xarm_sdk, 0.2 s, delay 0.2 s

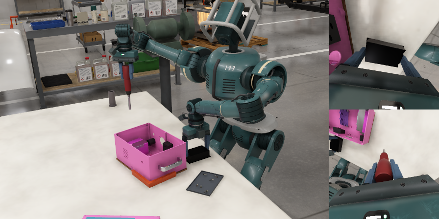R 419 -299 327, 2 1 -100, 49 -87 0, 34. L 322 51 37, -1 0 -100, -98 19 1, 97. Base. Camera 1348 1114 833, -58 -72 -38, -76 64 -5
right.set_servo_cartesian([418.7, -298.9, 327.4, -179.8, -1.2, 29.6])
right.set_gripper_position(263)
left.set_servo_cartesian([322.0, 50.7, 37.2, 179.5, -0.3, -101.1])
left.set_gripper_position(747)
base.move(0.0, 0.0, 0.0)

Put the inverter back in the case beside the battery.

right.set_servo_cartesian([418.7, -298.8, 328.3, -179.8, -1.2, 29.6])
right.set_gripper_position(2)
left.set_servo_cartesian([322.0, 50.7, 57.7, 179.6, -0.3, -101.1])
left.set_gripper_position(670)
base.move(0.1, 0.1, 0.0)
